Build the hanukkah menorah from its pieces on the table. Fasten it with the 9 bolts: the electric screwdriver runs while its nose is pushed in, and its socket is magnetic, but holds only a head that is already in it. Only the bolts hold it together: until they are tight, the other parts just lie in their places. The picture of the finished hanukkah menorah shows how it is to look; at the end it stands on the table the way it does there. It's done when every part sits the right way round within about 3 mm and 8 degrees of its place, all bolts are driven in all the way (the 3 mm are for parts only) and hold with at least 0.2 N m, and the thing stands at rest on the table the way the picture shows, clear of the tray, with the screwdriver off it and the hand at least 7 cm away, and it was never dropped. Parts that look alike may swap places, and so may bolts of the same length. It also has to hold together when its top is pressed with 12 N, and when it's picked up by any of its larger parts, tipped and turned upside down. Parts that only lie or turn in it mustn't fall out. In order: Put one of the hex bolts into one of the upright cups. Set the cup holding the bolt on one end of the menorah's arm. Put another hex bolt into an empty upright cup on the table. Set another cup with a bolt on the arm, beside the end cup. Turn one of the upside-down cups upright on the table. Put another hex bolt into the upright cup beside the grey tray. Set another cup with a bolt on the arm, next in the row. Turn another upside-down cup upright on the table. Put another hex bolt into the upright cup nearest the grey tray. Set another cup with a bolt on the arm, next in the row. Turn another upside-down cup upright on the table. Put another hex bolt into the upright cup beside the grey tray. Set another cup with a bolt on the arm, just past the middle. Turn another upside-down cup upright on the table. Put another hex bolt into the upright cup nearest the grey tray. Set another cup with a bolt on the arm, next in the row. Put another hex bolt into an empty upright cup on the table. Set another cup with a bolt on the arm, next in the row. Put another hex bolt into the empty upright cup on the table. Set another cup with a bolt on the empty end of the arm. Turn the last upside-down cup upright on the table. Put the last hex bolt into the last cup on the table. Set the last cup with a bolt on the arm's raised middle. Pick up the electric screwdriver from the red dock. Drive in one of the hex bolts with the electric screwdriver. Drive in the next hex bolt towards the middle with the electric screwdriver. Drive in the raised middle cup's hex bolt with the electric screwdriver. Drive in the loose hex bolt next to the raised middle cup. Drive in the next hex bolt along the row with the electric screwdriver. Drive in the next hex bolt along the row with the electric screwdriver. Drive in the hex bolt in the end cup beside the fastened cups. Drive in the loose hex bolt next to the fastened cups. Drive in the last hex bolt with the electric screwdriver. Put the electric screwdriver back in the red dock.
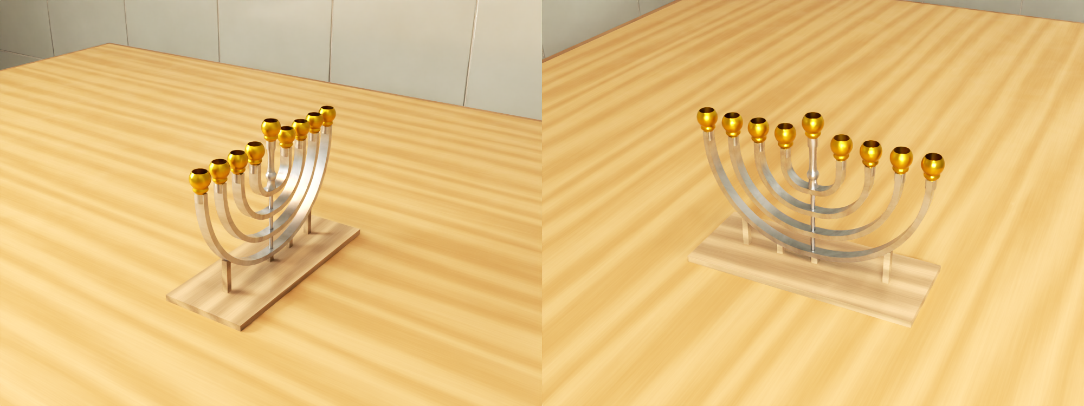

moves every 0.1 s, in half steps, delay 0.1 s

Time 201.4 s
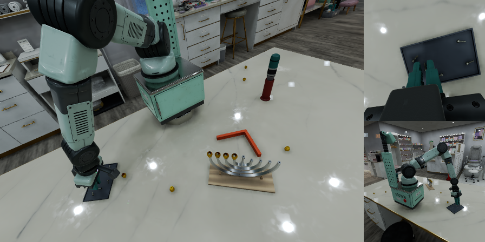C543 R396634319463593501503500600011e452506333

R500506500501498540500
R502506502503498540500
R502506500501498538500
R502510498501498536500
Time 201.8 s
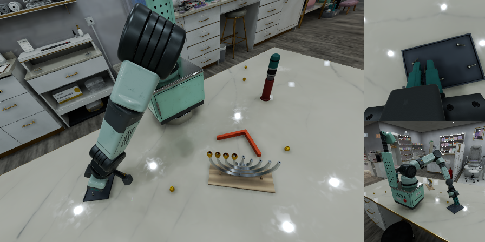C543 R396635319438578502502499600011e480523327

R500512500500500530500
R502512500501500520500
R500510500499500512500
R500508500
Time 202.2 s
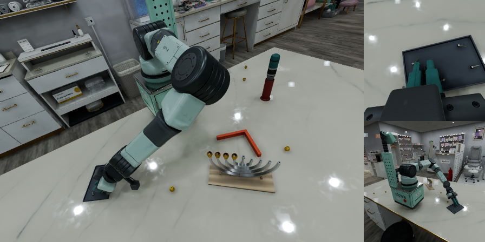C543 R397638319425566502502500600011e501545331

R500504500500500502496
hold
hold
hold
